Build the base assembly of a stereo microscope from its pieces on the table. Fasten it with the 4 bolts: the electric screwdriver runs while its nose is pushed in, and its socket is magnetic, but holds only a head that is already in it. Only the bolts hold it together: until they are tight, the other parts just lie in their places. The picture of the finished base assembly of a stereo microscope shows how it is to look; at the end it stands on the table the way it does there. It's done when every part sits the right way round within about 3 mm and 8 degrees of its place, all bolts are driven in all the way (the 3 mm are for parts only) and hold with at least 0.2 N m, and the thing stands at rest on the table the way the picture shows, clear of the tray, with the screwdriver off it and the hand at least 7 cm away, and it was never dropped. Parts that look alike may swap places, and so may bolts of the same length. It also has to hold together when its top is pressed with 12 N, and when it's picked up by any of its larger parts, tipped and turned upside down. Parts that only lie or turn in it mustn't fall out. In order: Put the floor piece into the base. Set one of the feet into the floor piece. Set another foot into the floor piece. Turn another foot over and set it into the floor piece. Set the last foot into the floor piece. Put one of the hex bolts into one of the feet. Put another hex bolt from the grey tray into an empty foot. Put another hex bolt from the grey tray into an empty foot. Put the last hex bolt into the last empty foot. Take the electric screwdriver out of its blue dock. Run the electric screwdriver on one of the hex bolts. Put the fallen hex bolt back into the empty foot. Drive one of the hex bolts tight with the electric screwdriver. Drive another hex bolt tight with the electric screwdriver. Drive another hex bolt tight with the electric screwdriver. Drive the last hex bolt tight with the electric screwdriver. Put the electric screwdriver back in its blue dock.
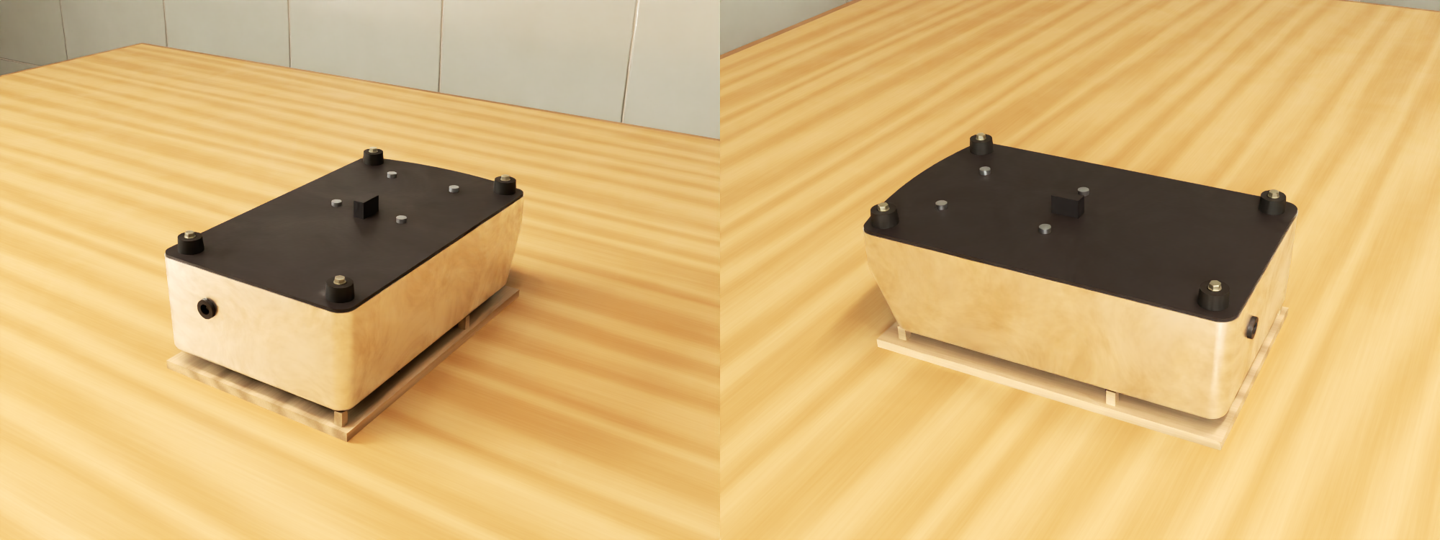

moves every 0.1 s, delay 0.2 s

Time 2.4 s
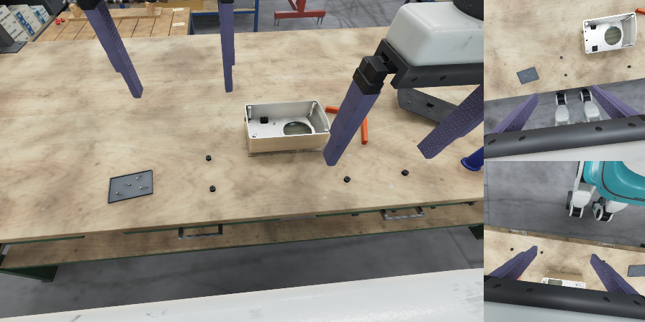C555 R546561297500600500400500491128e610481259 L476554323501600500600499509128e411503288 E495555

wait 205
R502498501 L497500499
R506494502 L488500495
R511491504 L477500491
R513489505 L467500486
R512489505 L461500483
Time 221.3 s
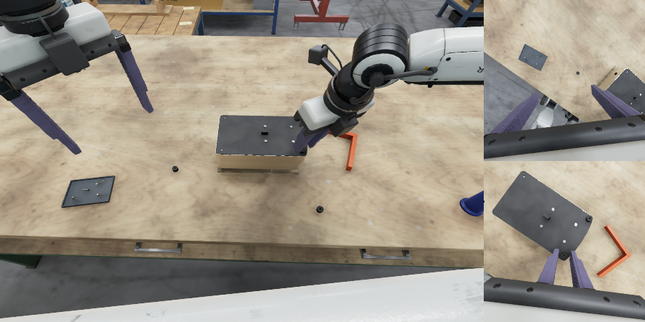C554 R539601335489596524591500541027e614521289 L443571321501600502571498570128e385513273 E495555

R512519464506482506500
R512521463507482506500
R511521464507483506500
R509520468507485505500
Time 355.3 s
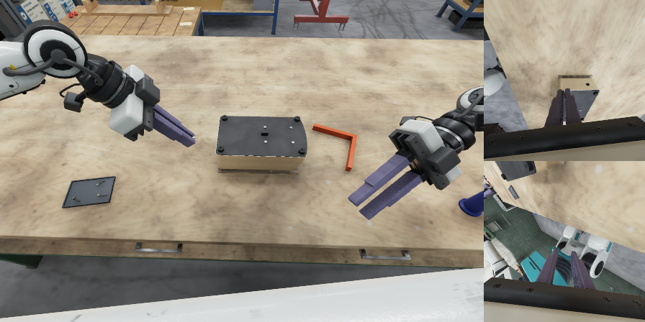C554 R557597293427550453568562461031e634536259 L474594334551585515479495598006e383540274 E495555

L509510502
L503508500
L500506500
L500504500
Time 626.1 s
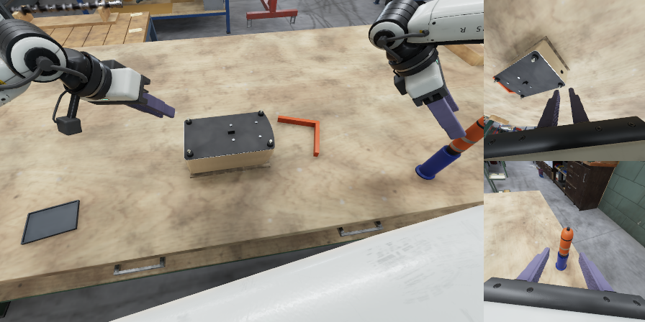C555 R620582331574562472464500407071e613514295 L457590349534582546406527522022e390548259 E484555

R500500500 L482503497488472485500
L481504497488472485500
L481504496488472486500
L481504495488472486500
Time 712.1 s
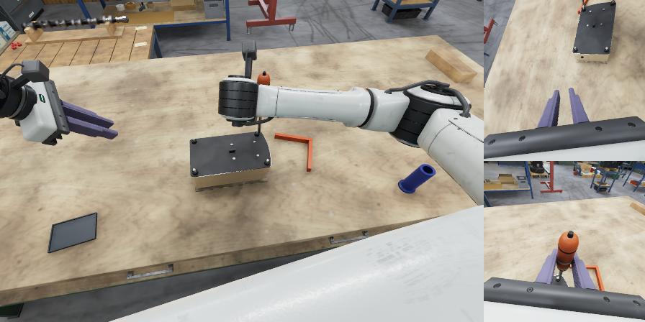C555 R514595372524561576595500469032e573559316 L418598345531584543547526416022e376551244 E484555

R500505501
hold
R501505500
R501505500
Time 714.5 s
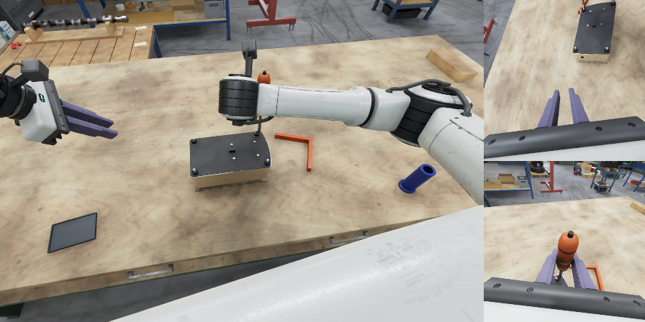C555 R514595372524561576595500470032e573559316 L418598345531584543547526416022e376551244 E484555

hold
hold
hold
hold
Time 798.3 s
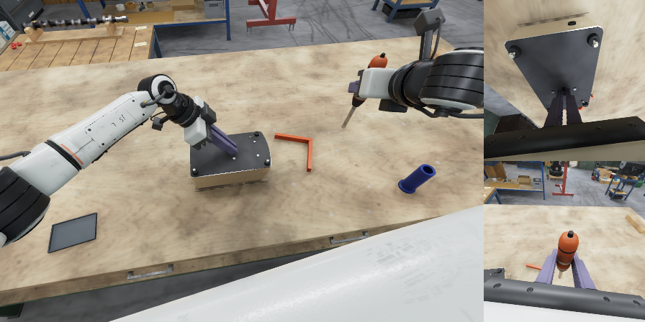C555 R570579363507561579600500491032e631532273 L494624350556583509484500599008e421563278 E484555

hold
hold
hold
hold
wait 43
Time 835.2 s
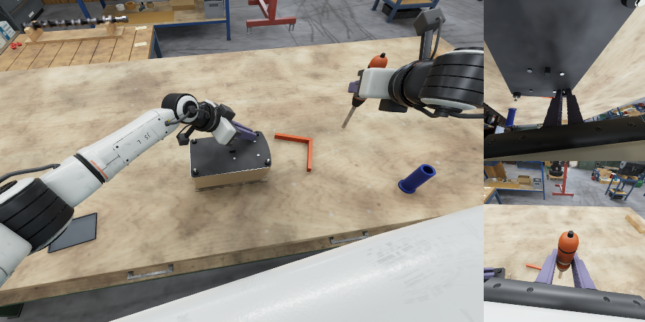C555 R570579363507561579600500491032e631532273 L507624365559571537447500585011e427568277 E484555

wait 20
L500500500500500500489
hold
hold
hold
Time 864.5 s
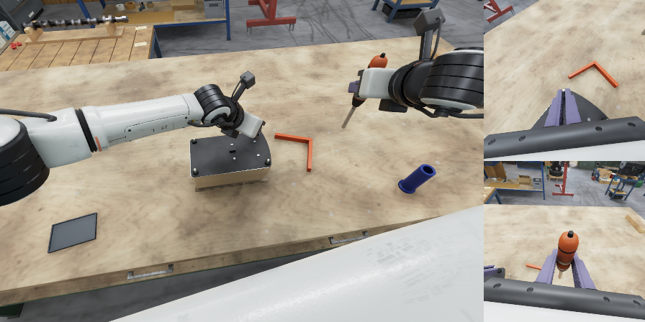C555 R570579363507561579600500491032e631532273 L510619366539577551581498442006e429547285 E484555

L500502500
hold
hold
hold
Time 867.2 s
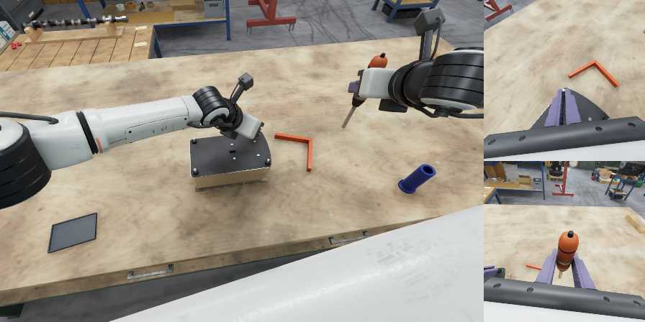C555 R570579363507561579600500491032e631532273 L510621366539577550581497442006e429548285 E484555

L500501500
L500501500
hold
L500501499
L500502499
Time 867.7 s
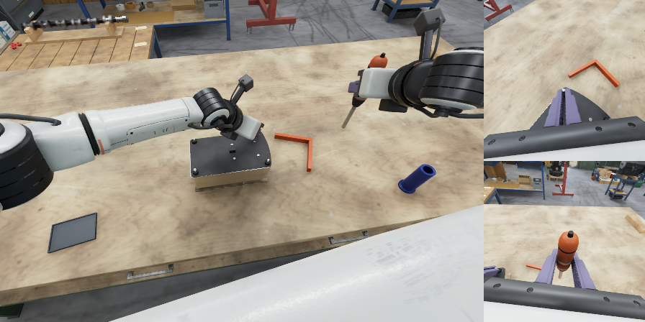C555 R570579363507561579600500491032e631532273 L510622366539577550581497442006e430549285 E484555

hold
L500503500
L500504500
L500500500500500500500
hold
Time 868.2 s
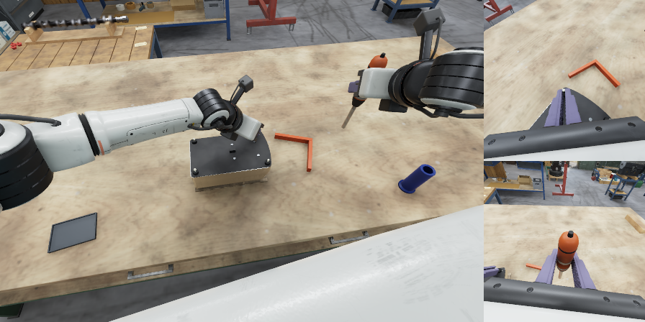C555 R570579363507561579600500491032e631532273 L510622367539577551581497442006e429549285 E484555

hold
hold
hold
hold
hold
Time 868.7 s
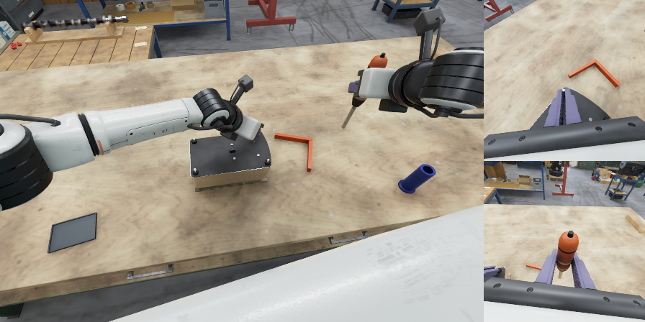C555 R570579363507561579600500491032e631532273 L510622366539577551581497442006e429549285 E484555

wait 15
L500500500499500500500
L500499499
L500498499
hold
L499499499
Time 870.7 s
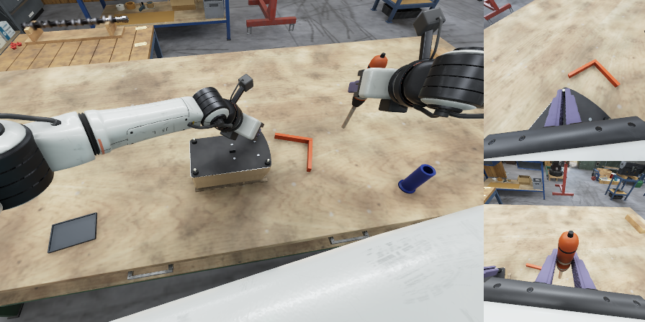C555 R570579363507561579600500491032e631532273 L510622366539577550581496442006e430549285 E484555

L500501499
L500502500
L500502500
L500502499
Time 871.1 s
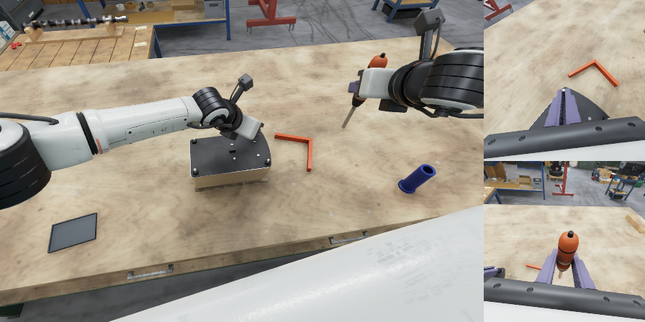C555 R570579363507561579600500491032e631532273 L510621366539577550581496442006e429548285 E484555

L500502499
hold
L500501500
hold
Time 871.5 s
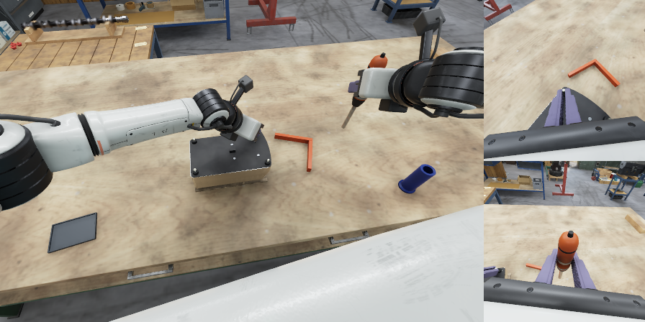C555 R570579363507561579600500491032e631532273 L510622366539577550581496442006e429549285 E484555

hold
hold
hold
hold
L500500500
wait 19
L500501500
L500502500
hold
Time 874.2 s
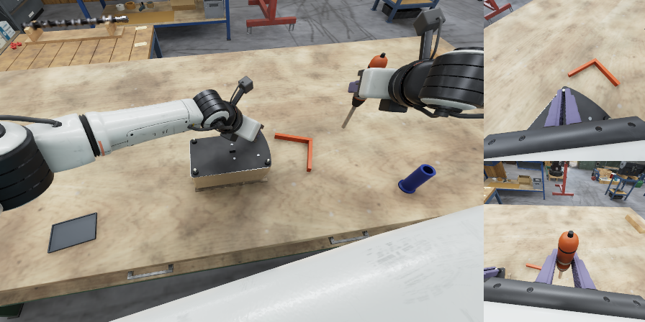C555 R570579363507561579600500491032e631532273 L510623366539577550581496442006e429549285 E484555

L501501500
hold
L502500500
hold
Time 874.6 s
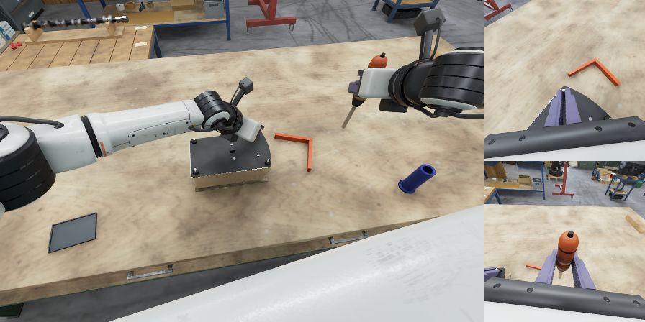C555 R570579363507561579600500491032e631532273 L510623366539577550581496442006e430550285 E484555

L502500501
L502500501
L502499501
L502499500
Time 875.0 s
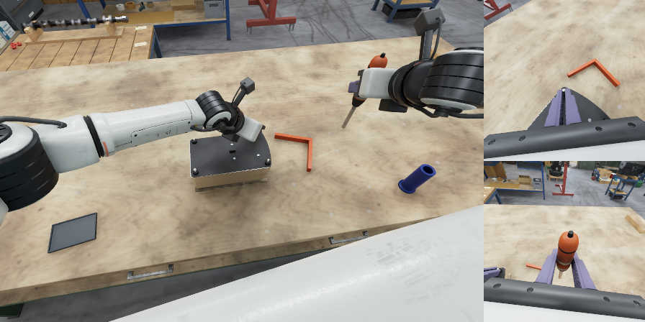C555 R570579363507561579600500491032e631532273 L511623366539577550581496442006e431550285 E484555

L502500500
hold
hold
hold
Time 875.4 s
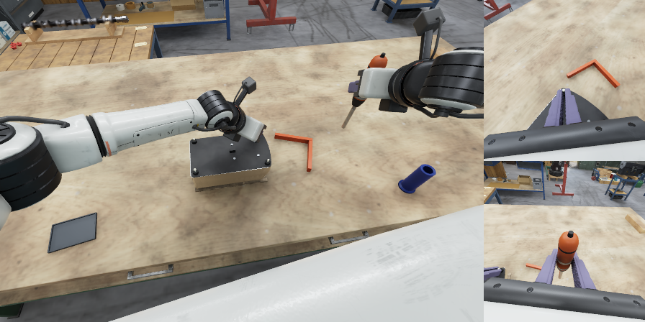C555 R570579363507561579600500491032e631532273 L512623366539577550581496442006e431550285 E484555

hold
L500499500
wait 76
L500501500
hold
L500502499
hold
L500501500
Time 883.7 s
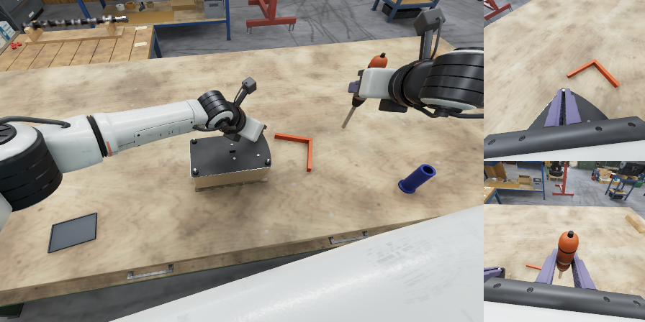C555 R570579363507561579600500491032e631532273 L512623367539577550581496442006e432550285 E484555

L500501500
L500501500
L500501500
hold
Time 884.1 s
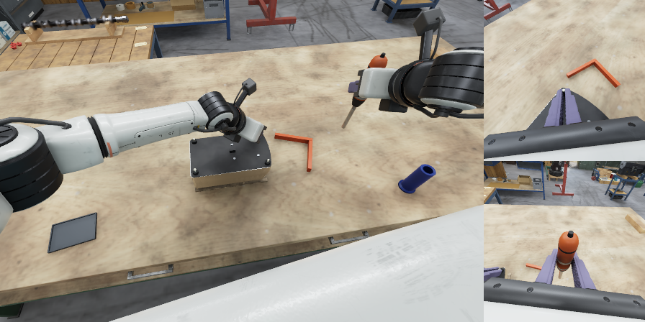C555 R570579363507561579600500491032e631532273 L512624366539577550581496442006e432550285 E484555

L500502500
hold
hold
hold
L500500500
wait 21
L500500500500500500516
hold
hold
hold
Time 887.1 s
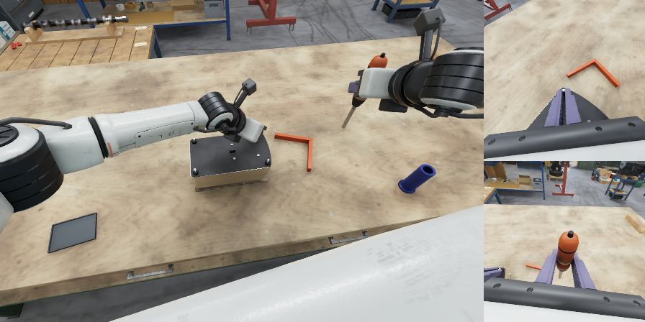C555 R570579363507561579600500491032e631532273 L512624366539577550581496442006e432550285 E484555

hold
hold
hold
hold
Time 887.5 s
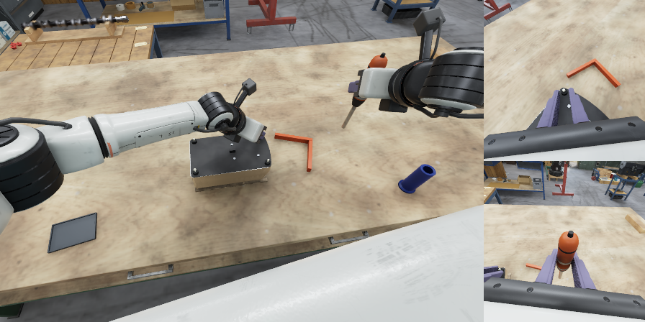C555 R570579363507561579600500491032e631532273 L512624366539577550581496442022e432550285 E484555

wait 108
L498495498
L495487496
L488482496502500500500
L478483496503500500500
L467487498504500501500
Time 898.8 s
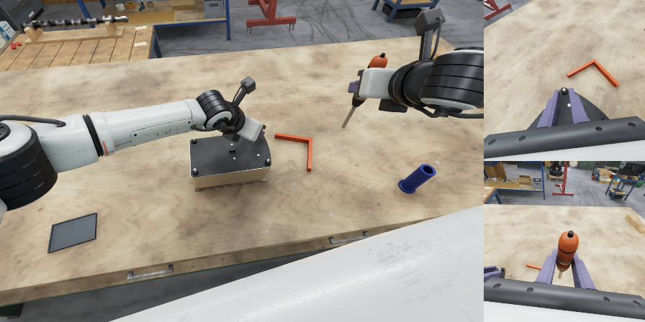C555 R570579363507561579600500491032e631532273 L511622366539577550581496442022e430549285 E484555

L458493501506500502500
L452497503508500502500
L450498504508500502500
L450498504507499502500
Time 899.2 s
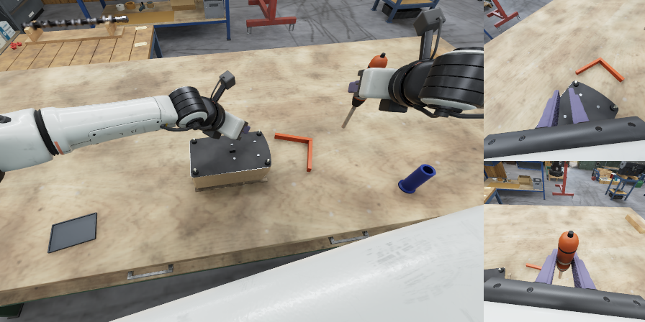C555 R570579363507561579600500491032e631532273 L497616365538574555581502442022e416545282 E484555

L450498503508499502500
L450498503508500502500
L450498503508500502500
L450498503508499502500
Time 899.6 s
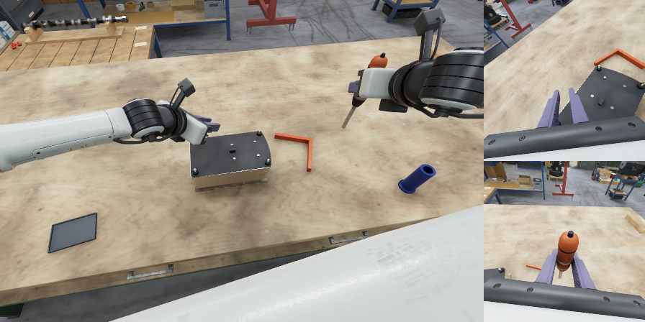C555 R570579363507561579600500491032e631532273 L475615367535568565582512444022e400545274 E484555

L450498503508499502500
L451498503508500502500
L453497504507500502500
L458498503506499502500
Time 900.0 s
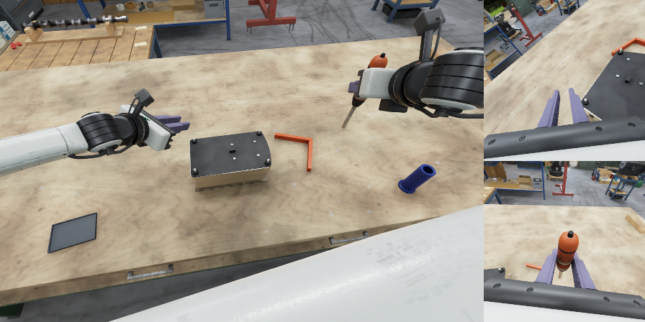C555 R570579363507561579600500491032e631532273 L452614368532560573582521446022e388546263 E484555

L464498503506499502500
L472499502505499501500
L479498502
L487499501502500501500
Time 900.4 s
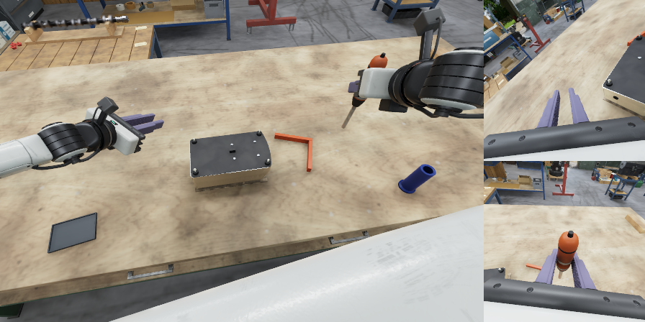C555 R570579363507561579600500491032e631532273 L434613369530554579581529449022e381547255 E484555

hold
hold
hold
hold
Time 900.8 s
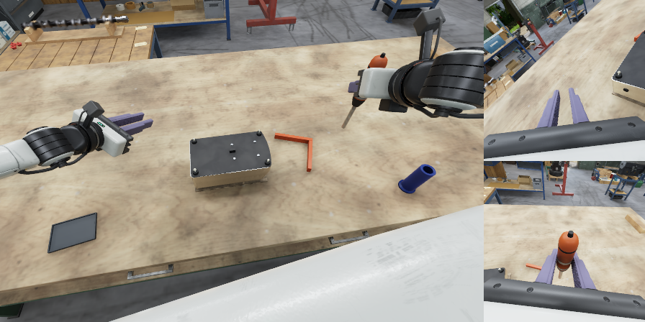C555 R570579363507561579600500491032e631532273 L428613370529551581581532450022e380547253 E484555

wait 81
R496499499500499500500
R487500496499497500500
R475501493498495500500
R462502490497492499500
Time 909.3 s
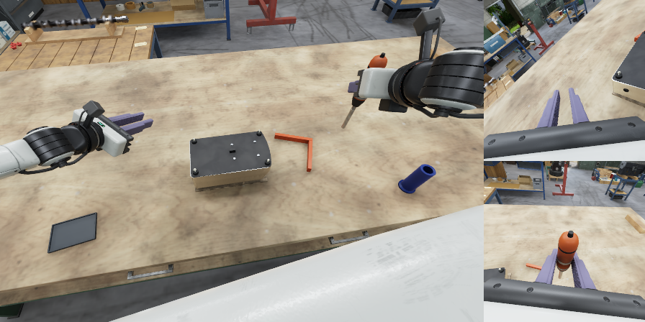C555 R570579362507561579600500492032e631532273 L428613370529551581581532450022e380547253 E484555

R453502488497489499500
R449502487497488500500
R448503487497488501500
R447504487498488501500e477502532
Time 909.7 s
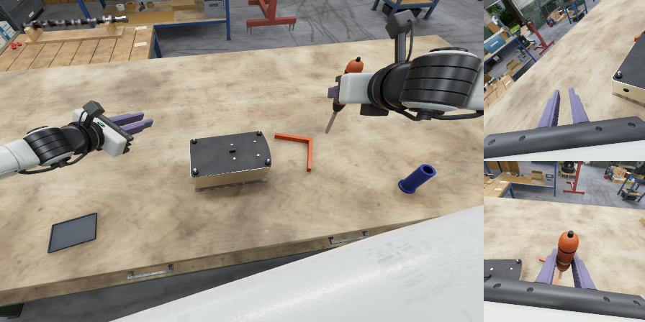C555 R554580358498564577600499503032e627533282 L428613370529551581581532451022e380547253 E484555

R446504487499487500500
R446502487499487500500
R447501486499487501500
R448502486500487501500
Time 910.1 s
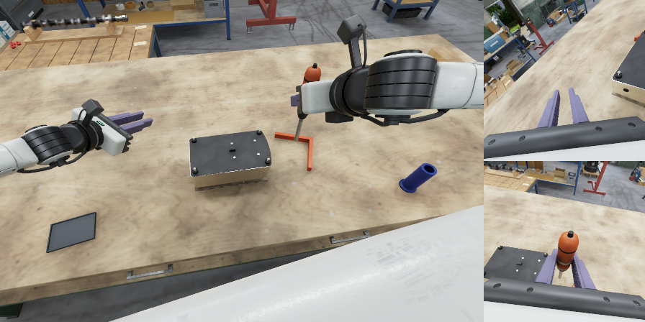C555 R534586349484566573598499522032e620539292 L431617366529551581581532450022e383552249 E484555

R448502486501487501500e467503525
R447502486501488501500
R447501487501488501500
R447500487502487502500
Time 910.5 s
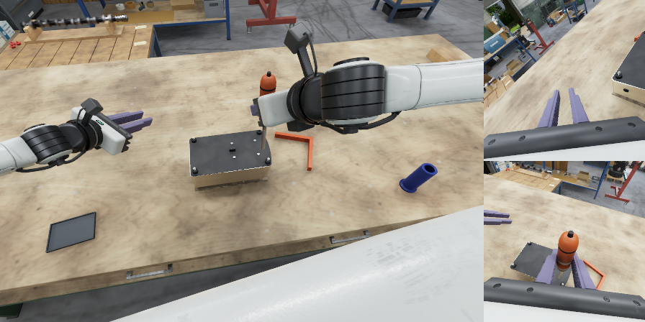C555 R511587342470566568592500540032e606541304 L431616366529551581581532450022e383552249 E484555

R449500486502487502500e466504514
R451501487502488502500
R455503488503490502500
R463506489503492502500e474507506
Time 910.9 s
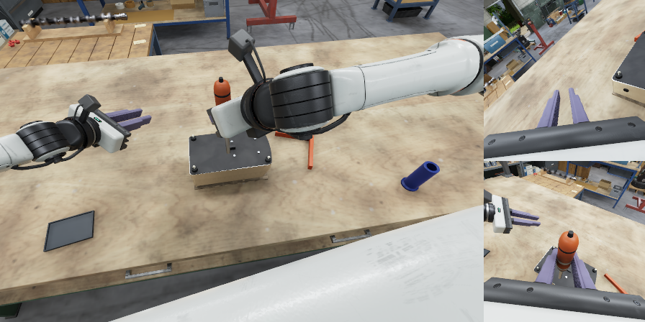C555 R485582338456565563582501557032e587537315 L428611368529551581581532451022e380546250 E484555

R474506492502494502500
R487507496501496501500
R496508499
R499504500
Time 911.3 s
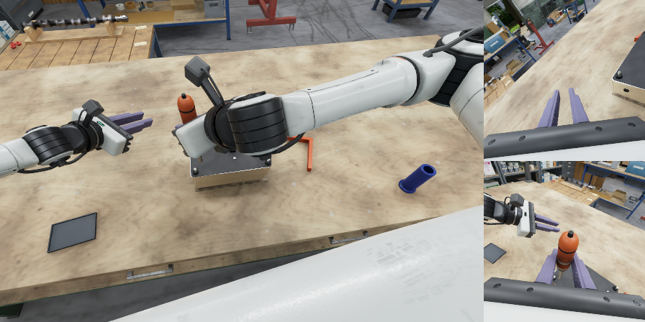C555 R468585336447561559575500566032e575541319 L428612370529551581581532451022e380547253 E484555

R500502499
hold
hold
hold
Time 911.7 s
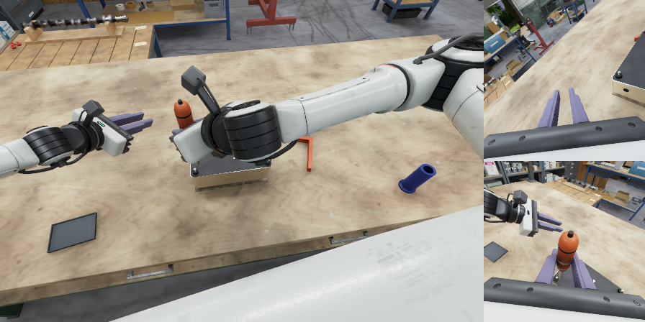C555 R467588336446561559574500567032e574543319 L428612370529551581581532450022e380547253 E484555

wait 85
R498500499
R494502499
R492504499499500499500
R494504499
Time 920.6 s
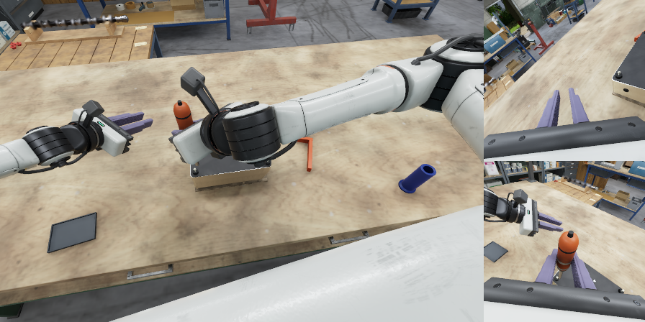C555 R466588335447561559574500567032e574543320 L428612370529551581581532450022e380547253 E484555

R497503499
R499503499
R500503499
R500503500
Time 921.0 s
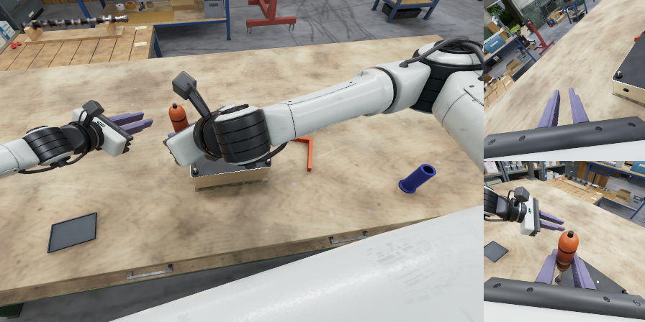C555 R464590335447562558574500567032e571544320 L428612370529551581581532450022e380547253 E484555

R500503500
hold
hold
hold
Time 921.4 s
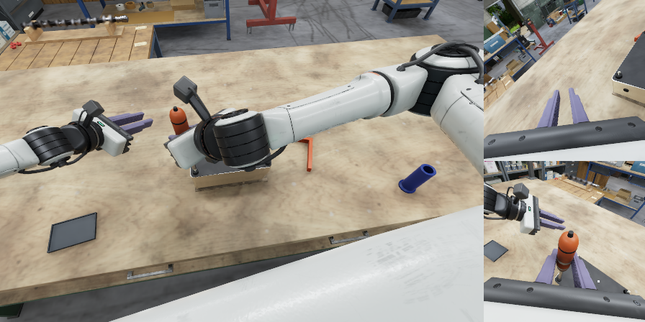C555 R464592335447562558574500567032e571545320 L428612370529551581581532450022e380547253 E484555

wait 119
R500499500500501500500
R500500501
R500501500
R500501500
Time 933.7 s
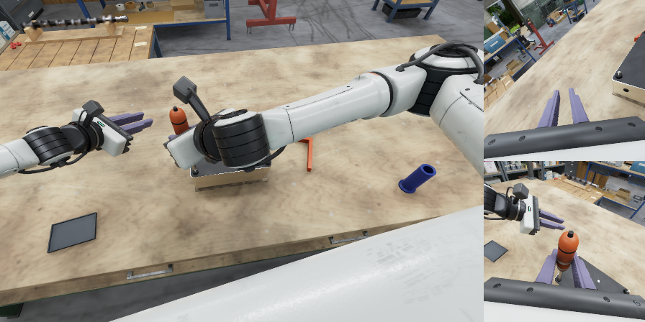C555 R463592335448562558574500567032e570546320 L428612370529551581581532450022e380547253 E484555

R500501500
R500501500
R501502499
hold
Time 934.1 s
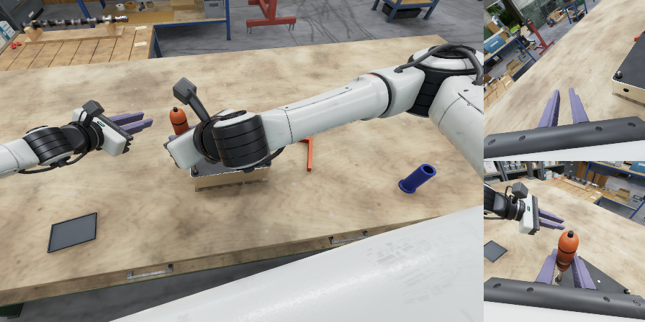C555 R463592335448562558574500567032e570546320 L428612370529551581581532450022e380547253 E484555

R500499500
hold
hold
hold
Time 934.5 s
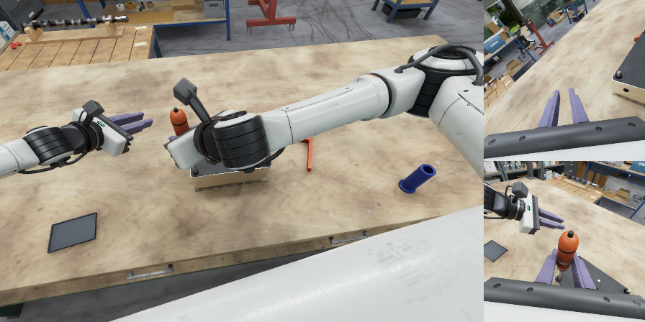C555 R464592335448562558575500567032e570546320 L428612370529551581581532450022e380547253 E484555

hold
hold
hold
hold
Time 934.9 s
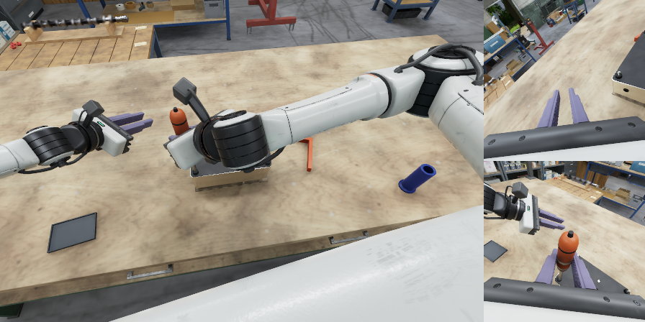C555 R463592335448562558575500567032e570546320 L428612370529551581581532450022e380547253 E484555

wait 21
R500500500
hold
R501501500500501500500
R501502500500505499500
R502502500500509499500
